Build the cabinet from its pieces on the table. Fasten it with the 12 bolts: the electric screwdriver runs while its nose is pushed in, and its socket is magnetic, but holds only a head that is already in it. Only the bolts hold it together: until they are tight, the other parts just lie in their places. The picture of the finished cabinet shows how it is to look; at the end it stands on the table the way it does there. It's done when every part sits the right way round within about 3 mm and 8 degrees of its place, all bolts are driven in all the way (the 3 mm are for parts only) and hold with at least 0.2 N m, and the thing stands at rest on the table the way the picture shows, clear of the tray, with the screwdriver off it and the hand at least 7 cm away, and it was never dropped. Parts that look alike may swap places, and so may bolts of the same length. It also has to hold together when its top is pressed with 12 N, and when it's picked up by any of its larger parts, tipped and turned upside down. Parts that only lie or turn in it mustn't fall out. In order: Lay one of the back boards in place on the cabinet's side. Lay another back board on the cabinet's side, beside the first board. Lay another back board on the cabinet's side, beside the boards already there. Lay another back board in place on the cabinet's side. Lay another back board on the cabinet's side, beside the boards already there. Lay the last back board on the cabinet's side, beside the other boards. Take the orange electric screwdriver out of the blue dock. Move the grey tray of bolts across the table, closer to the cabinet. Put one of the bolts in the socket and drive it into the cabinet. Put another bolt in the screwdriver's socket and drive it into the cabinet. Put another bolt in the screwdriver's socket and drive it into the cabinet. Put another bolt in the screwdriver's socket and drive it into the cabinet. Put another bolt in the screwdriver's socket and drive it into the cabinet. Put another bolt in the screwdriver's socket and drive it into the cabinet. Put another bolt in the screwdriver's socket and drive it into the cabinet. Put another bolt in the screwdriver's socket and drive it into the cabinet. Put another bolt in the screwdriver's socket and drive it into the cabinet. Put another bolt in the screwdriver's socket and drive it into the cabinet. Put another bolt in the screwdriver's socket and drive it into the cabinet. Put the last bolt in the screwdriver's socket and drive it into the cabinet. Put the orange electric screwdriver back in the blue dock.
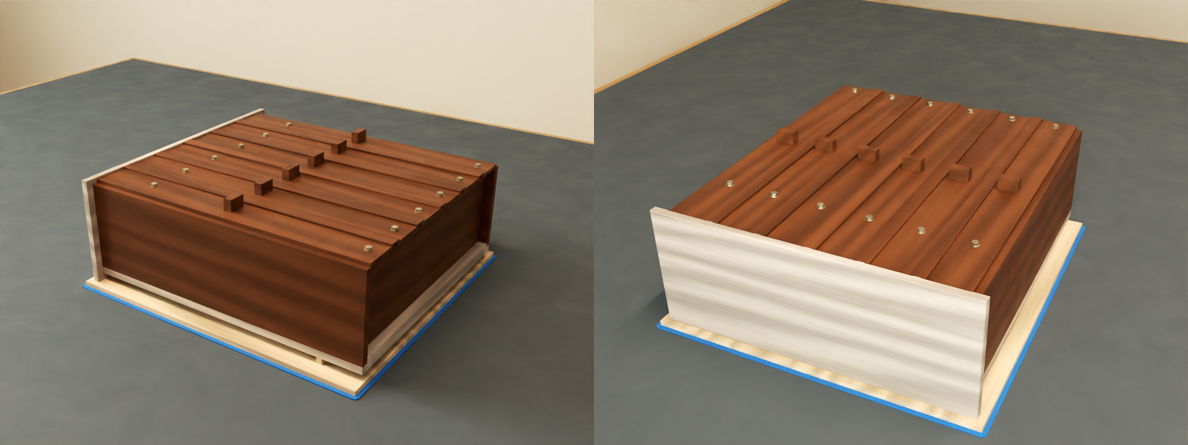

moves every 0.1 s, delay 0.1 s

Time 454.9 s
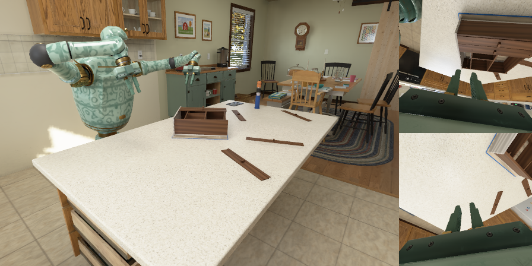C521 R426550511535593485578481560020e343508487 L479553626481574436596500471024e445527716

L486486512495504502500
L492493506497503501500
L496497503
hold
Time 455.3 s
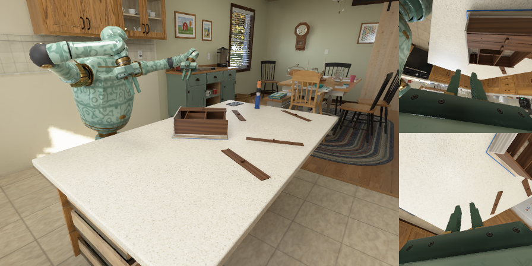C521 R426550511535593485578481560020e343508487 L475549629477571433595499468024e442527720

hold
hold
B499499500
B493494498
B482486495
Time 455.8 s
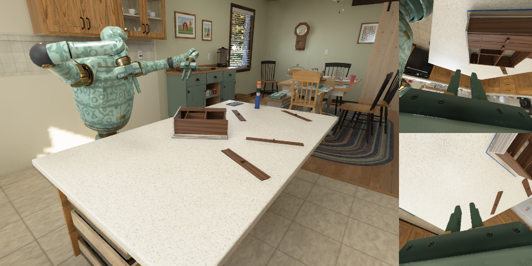C521 R425550511534593484578481560020e341508486 L475549629477570433594500467024e441527719

B473479492
B469475491
B469476491
L501501500 B475480492
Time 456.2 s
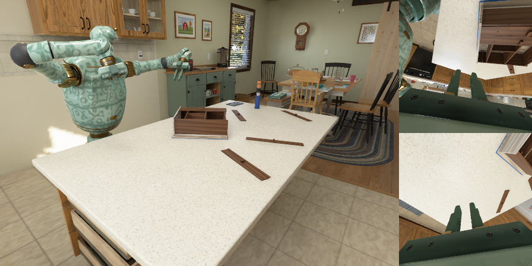C521 R405550505534592484579481558020e322508483 L458548621475571434594500465024e428527713

B485488495
B494495498
B497495499
B496490497
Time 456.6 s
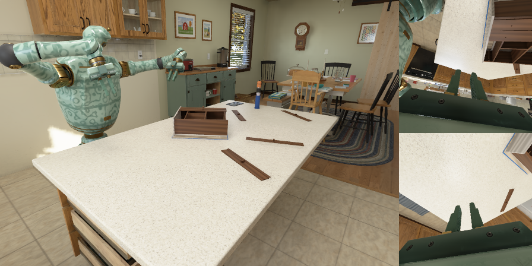C521 R400550503534593483580481557020e315508481 L454549618475570434593500464024e424527710

R497499499 B493484495
B491478493
B489474492
B487469491
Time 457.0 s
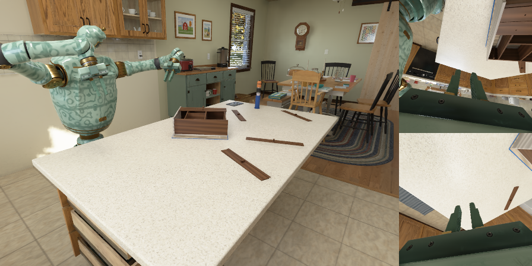C521 R389550494534593483581481555020e305508475 L446549609473571434593500462024e418527701

B486465490
B484460488
B482457487
B480454486
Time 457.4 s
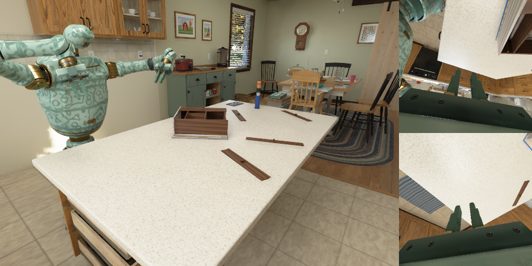C521 R371550480533593482583481552020e286508463 L431549592471571435591500459024e407527686

B479451485
B478450485
B478448484
B478447484
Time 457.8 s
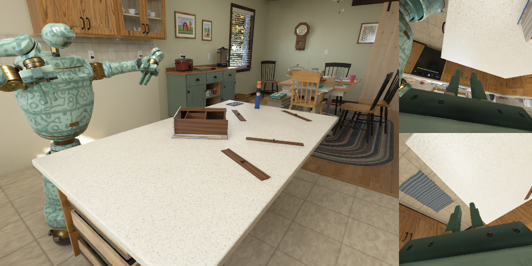C521 R346550462532593480585481549020e261508449 L412549572468571437589500455024e392527666

B477447484
B477447484
B478448484
B479450485
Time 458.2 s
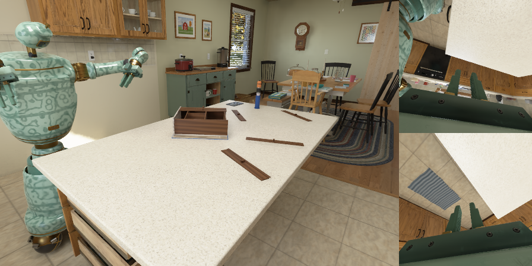C521 R320550445531593478588481544020e234508436 L390549551465571438587500450024e375527646

B480453486
B481455487
B483459487
B484463488
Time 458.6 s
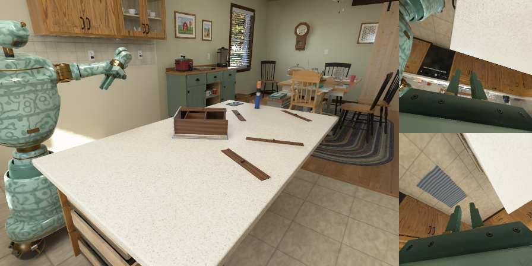C521 R296550431530592477589481541020e210508426 L371549534463571440585500447024e360527630

B485466490
B488471492
B490476493
B492482494
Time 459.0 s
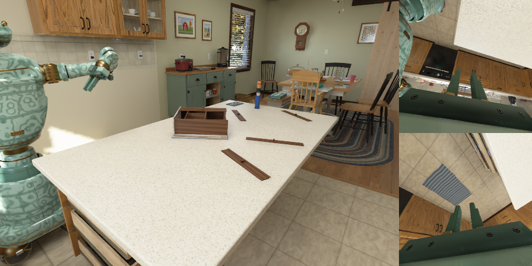C521 R280550422530592477590481538020e194508420 L358549524461571441583500445024e349527620

B495487496
B497492498
B499496500
B500496505
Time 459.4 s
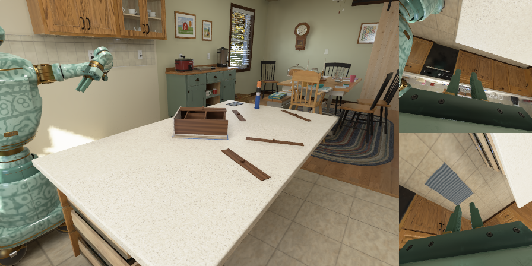C521 R276550420530593476591481538020e190508418 L354549521461571441583500444024e346527617

B500492511
B500486518
B501481525
B501476532
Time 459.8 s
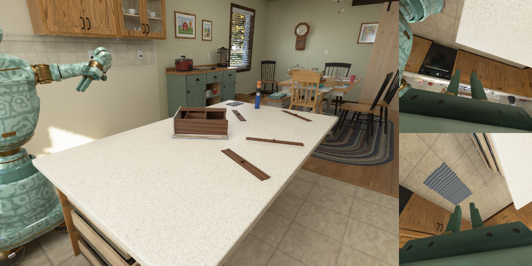C521 R279550418531592478589481542020e193508412 L352549523464571439586500448024e339527619

B501471538
B501466544
B502462550
B502458555
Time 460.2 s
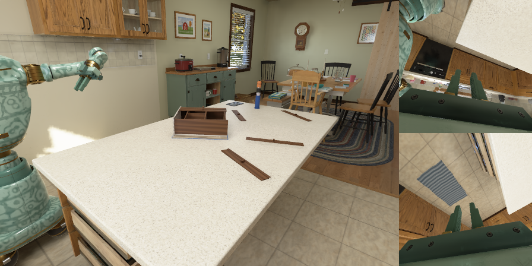C521 R288550416533593482582481553020e204508398 L347549529472571435592500460024e322527622

B503453561
B503450564
B503446570
B503444572
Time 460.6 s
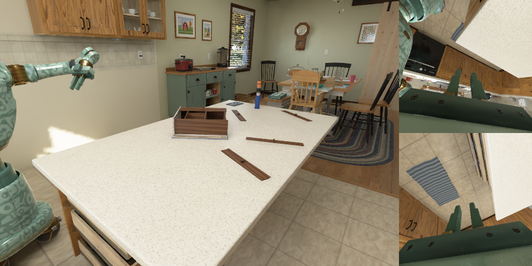C521 R301550414536593489570481568020e222508380 L337549537485571431598500478024e294527623

B504441577
B505439580
B505437582
B505436583
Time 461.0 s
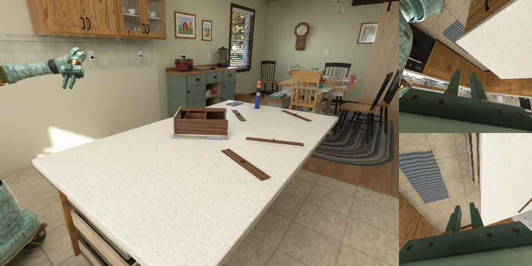C521 R318550416538593498552481583020e249508364 L324549543502571429600500502024e261527617

B505435583
B505434585
B505434586
B505435584
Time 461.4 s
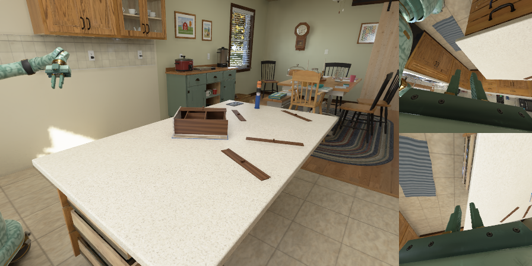C521 R334550421537593507529481594020e281508354 L308549546520571432596500527024e229527602

B504436583
B504438581
B505439579
B504441576
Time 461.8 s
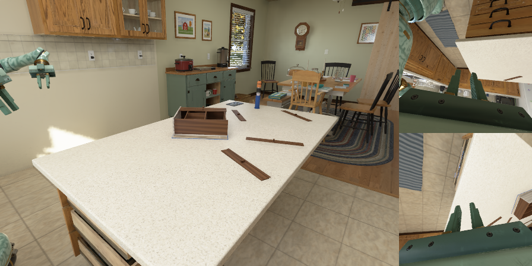C521 R349550431534593516505481598020e313508352 L292549545536571439586499550024e202527579

B504444573
B504447569
B503449566
B502453560
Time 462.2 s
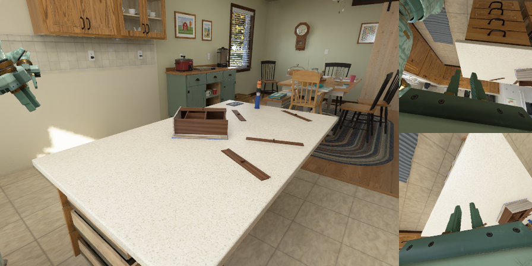C521 R359550441530593523485481597020e341508357 L279549541548571448574500568024e184527556

B502457556
B502461551
B502465545
B501470538
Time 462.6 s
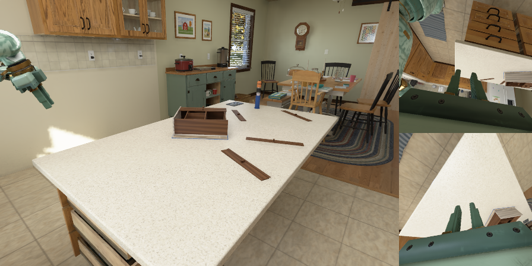C521 R365550451526593527470481593020e360508364 L271549537556571456562500578024e174527536

B500475532
B500480526
B501485520
B501491512
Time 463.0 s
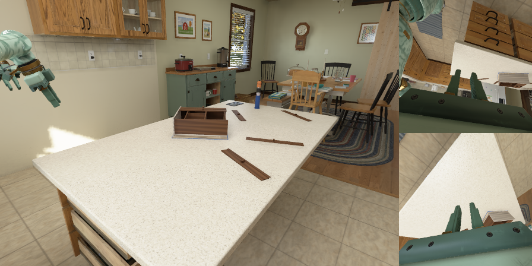C521 R367550456524593530462481590020e370508370 L266549534559571461556500583024e170527525

B500496505
hold
hold
hold
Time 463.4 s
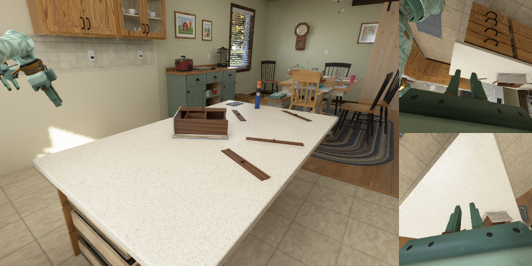C521 R367550456523593530461481590020e371508370 L266549533559571461555500584024e170527524

hold
hold
hold
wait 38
B500499500
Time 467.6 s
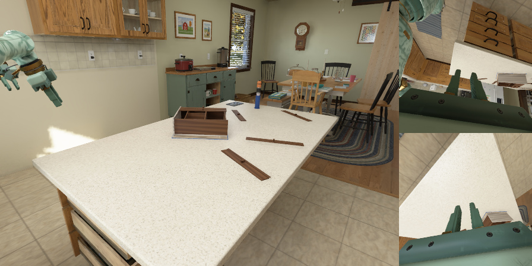C521 R368550456523593530461481590020e371508370 L266549534559571461555500584024e170527524

B500495500
B500491500
B500487500
B500483500
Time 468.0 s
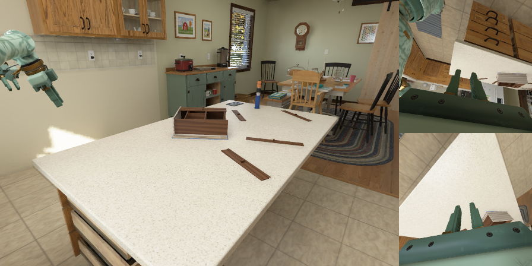C521 R370550454524593530461481590020e374508368 L268549531559571461555500584024e173527522

B499479500
B499475499
B499471499
B500467500
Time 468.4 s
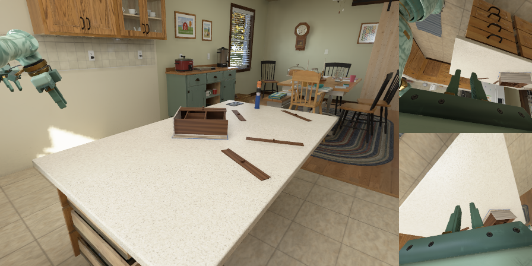C521 R378550447524593530461481590020e382508361 L277549524559571461555500583024e181527515

B500463500
B499460500
B499457499
B499454499
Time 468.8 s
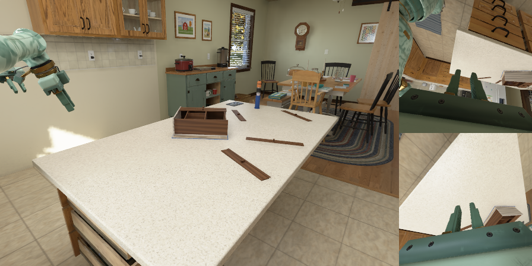C521 R392550436524593530461481590020e395508350 L290549514559571461555500583024e194527504

B499450500
B499447500
B499444499
B499442499
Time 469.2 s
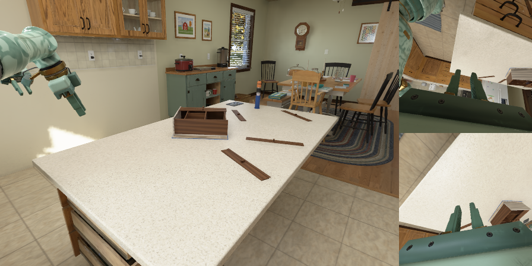C521 R409550421524593530462481590020e412508335 L308549499559571461555500583024e212527490

B499440499
B499439499
B499437500
B499435500
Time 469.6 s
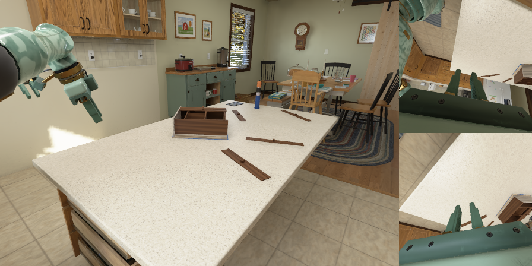C521 R430550404524593530462481590020e433508318 L329549482559571461555500583024e233527473

B499433499
B499433499
B498432499
B498432499
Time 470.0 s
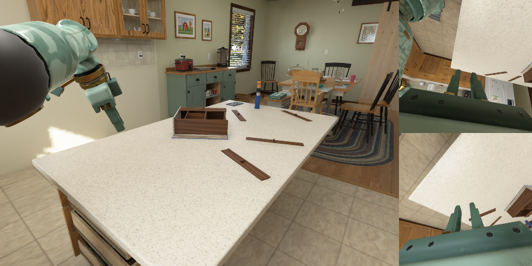C521 R453550385524593530462481590020e455508299 L352549463559571461556500583024e255527454

B499431499
B499432500
B499432500
B499431499
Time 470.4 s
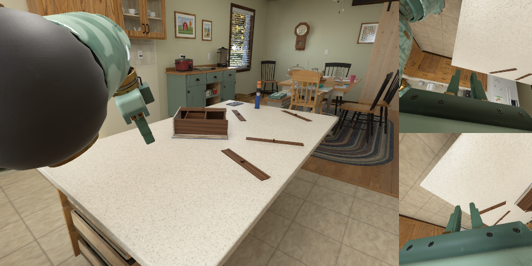C521 R475550366524593529462481591020e478508279 L374549444559571461556500583024e279527435

B499433499
B499434499
B498436499
B498437499
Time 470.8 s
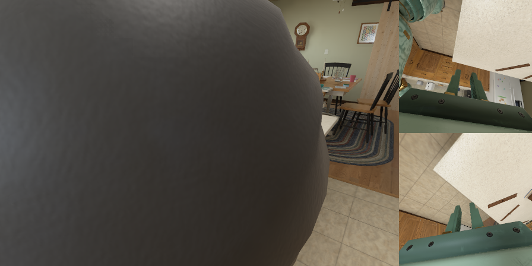C521 R498550347524593529462481591020e500508260 L397549425559571460556500583024e301527417

B499438500
B499441500
B499443499
B499445499
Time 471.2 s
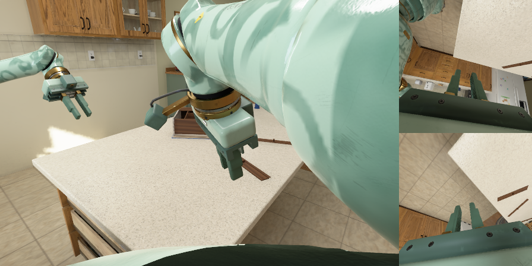C521 R518550329524593529463481591020e520508243 L417549408559571460556500583024e321527400

B499447500
B499451499
B499454499
B500457500
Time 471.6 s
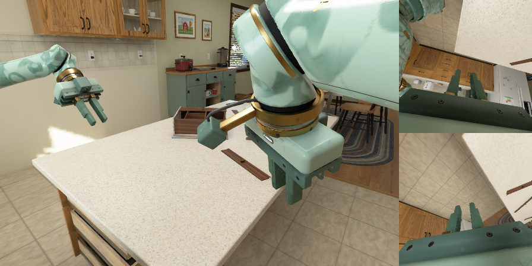C521 R534550315524593529463481591020e536508229 L434549394559571460556500583024e338527386

B500461500
B499464500
B499468499
B499471499
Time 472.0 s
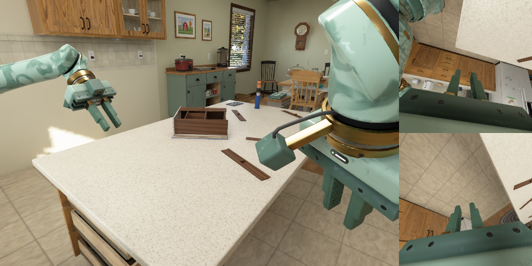C521 R546550305524593529463481591020e548508218 L446549384559571460556500583024e350527376

B500476500
B500479500
B500484500
B500488500
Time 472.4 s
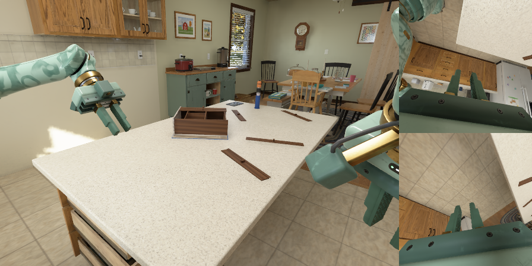C521 R554550299524593529463481591020e555508213 L453549378559571460556500583024e357527370

B500492500
B499496500
B500497502
B500494507
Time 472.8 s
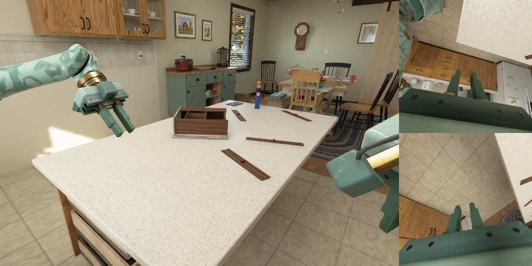C521 R555550297524593529463481591020e557508211 L455549376559571460556500583024e359527368

B500489514
B500484521
B501479527
B501474534
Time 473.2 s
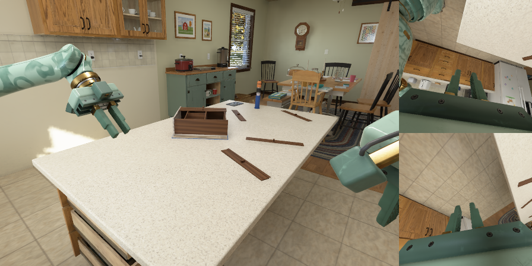C521 R557550301522593531457481588020e564508215 L452549374561571464551500586024e356527360

B501470541
B501465546
B502460551
B502455558
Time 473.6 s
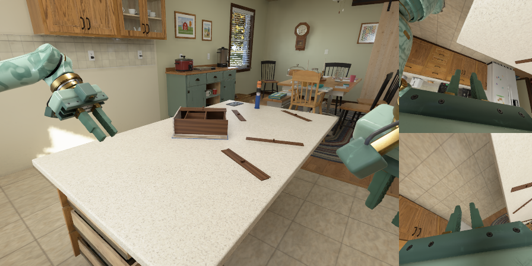C521 R559550310518593533446481582020e578508226 L445549368565570473539500592024e353527341

B503452563
B503449567
B504445572
B504443575
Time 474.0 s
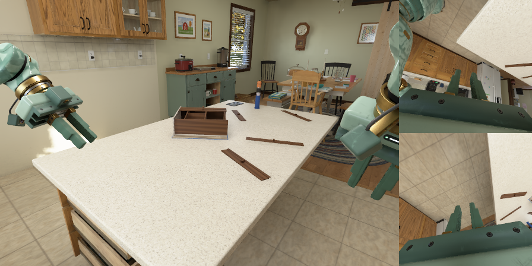C521 R561550324511593536430481569020e596508245 L437549358570570486520500598024e352527313

B504441577
B504438580
B505437583
B505436584
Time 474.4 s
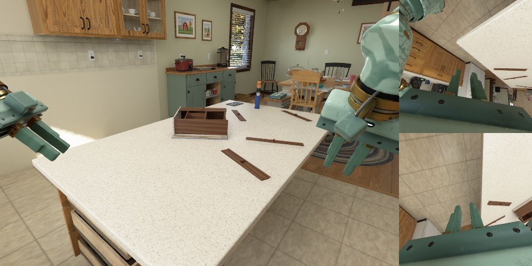C521 R559550341502593538416481551020e612508273 L431549344571571503496499600024e359527280

B505435584
B505435584
B505435585
B505436584
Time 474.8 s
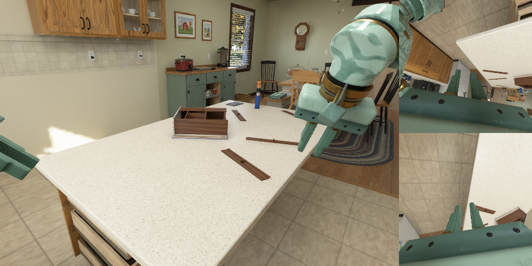C521 R553550357492593537406481528020e621508305 L429549328568571521471500596024e375527248

B505437582
B504438581
B504441577
B504443575
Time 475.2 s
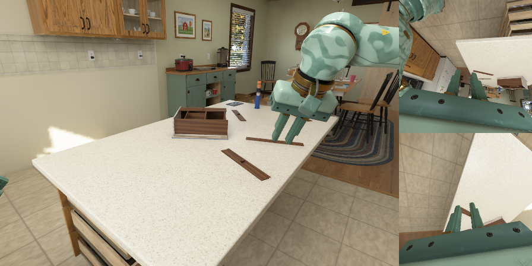C521 R543550371483593534402481504020e622508337 L430549312560571537448499586024e397527222

B504445571
B503448567
B503452564
B502455559
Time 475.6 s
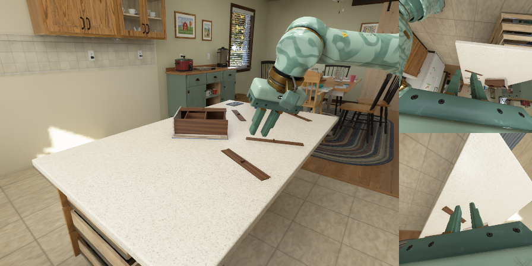C521 R533550381477593530403481484020e617508364 L434549300552571549432500573024e420527205

B502459553
B502463548
B501468542
B501473536
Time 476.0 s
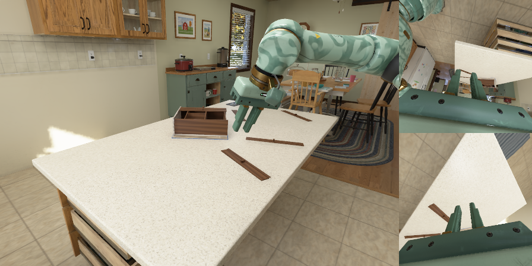C521 R524550386472593526407481470020e610508382 L438549292544571556422500562024e438527195

B501477530
B500482522
B500487516
B500493510
